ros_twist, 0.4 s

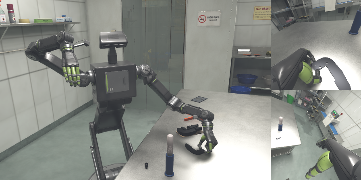R 386 -304 472, 0 0 -100, 100 0 0, 96, tips 15 -12 123, 21 106 124, 4 106 125, -13 107 122, -28 104 102. L 562 356 -2, -2 -42 -91, -100 5 0, 17, tips 18 -24 108, 17 -67 108, 7 -45 62, -11 -43 56, -21 -42 51. Base. Camera 1484 -442 749, -88 36 -30, 39 92 -2

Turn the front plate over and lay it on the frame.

right_twist: {linear: {x: 0.000, y: 0.000, z: 0.000}, angular: {x: 0.00, y: 0.00, z: 0.00}}
right_gripper: {position: 0.096}
right_thumb: {thumb_x: 0.000, thumb_y: 0.000, thumb_z: 0.000}
right_index: {index_x: 0.000, index_y: 0.000, index_z: 0.000}
right_middle: {middle_x: 0.000, middle_y: 0.000, middle_z: 0.000}
right_ring: {ring_x: 0.000, ring_y: 0.000, ring_z: 0.000}
right_little: {little_x: 0.000, little_y: 0.000, little_z: 0.000}
left_twist: {linear: {x: 0.016, y: -0.022, z: -0.002}, angular: {x: -0.02, y: 0.00, z: -0.60}}
left_gripper: {position: 0.002}
left_thumb: {thumb_x: 0.000, thumb_y: 0.000, thumb_z: 0.000}
left_index: {index_x: 0.000, index_y: 0.000, index_z: 0.000}
left_middle: {middle_x: 0.000, middle_y: 0.000, middle_z: 0.000}
left_ring: {ring_x: 0.000, ring_y: 0.000, ring_z: 0.000}
left_little: {little_x: 0.000, little_y: 0.000, little_z: 0.000}
cmd_vel: {linear: {x: 0.000, y: 0.000}, angular: {z: 0.000}}
